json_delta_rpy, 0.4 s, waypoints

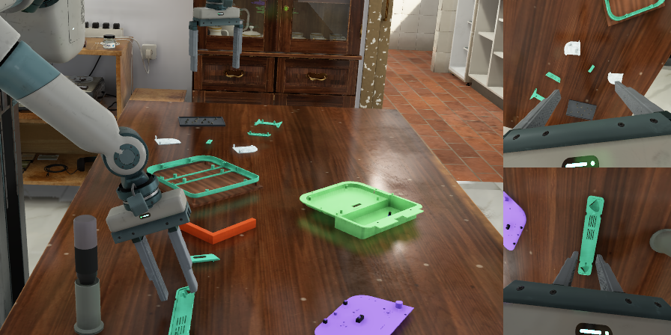R 415 -659 44, 34 -1 -94, -94 2 -34, 42. L 454 328 232, 0 0 -100, -87 -49 0, 128. Base. Camera 487 -1757 654, 4 94 -33, 100 -3 4

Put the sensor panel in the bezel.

{"right": {"position": {"x": 9.5, "y": 1.3, "z": -22.9}, "rotation": {"roll": -0.4, "pitch": 1.6, "yaw": -0.4}}, "left": {"position": {"x": 0.3, "y": 0.0, "z": -0.2}}, "base": {"forward": 0.1, "left": -0.2, "turn_left": 0.0}}
